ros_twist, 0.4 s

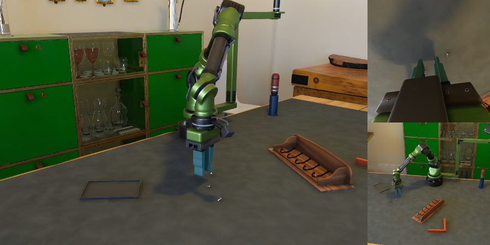R 293 -285 38, 0 1 -100, -17 99 1, 26. Camera 920 -933 443, -71 65 -29, 68 74 0

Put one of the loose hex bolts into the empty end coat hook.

twist: {linear: {x: -0.014, y: -0.043, z: -0.014}, angular: {x: -0.01, y: -0.01, z: -0.13}}
gripper: {position: 0.026}
